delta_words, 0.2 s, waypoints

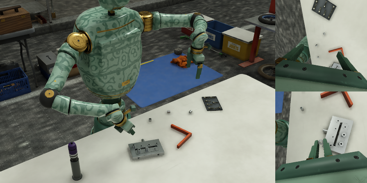R -47 1030 1238, 38 85 36, 69 0 -72, 15. L 297 840 1528, -6 100 6, 29 7 -95, 110. Base. Camera 1132, -1 54 84, 100 1 0

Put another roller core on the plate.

R right 86 down 21 near 34 tipaway 1 cw 8 tipright 1 close 15 L right 0 tipaway 0 B500500500
